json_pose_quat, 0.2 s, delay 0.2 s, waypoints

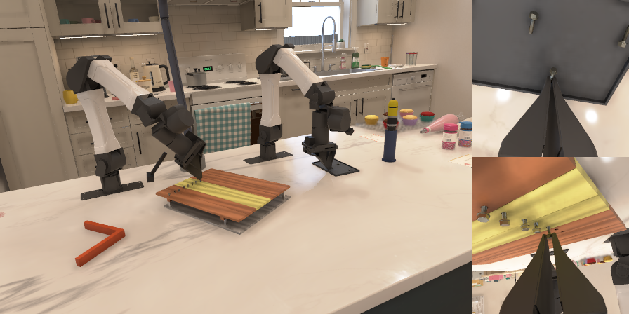R 249 -54 58, -2 69 -73, -100 -3 0, 6. L 310 402 15, -1 -5 -100, 99 -10 0, 2. Camera 1169 -317 412, -88 38 -30, 41 91 -7
{"right": {"position": [0.249, -0.054, 0.058], "rotation": [0.257, -0.667, 0.646, 0.267], "gripper": 0.006}, "left": {"position": [0.310, 0.402, 0.015], "rotation": [0.016, 0.742, 0.669, -0.019], "gripper": 0.002}}

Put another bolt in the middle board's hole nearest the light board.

{"right": {"position": [0.249, -0.054, 0.057], "rotation": [0.258, -0.668, 0.645, 0.268], "gripper": 0.003}, "left": {"position": [0.309, 0.402, 0.015], "rotation": [0.017, 0.738, 0.674, -0.021], "gripper": 0.001}}
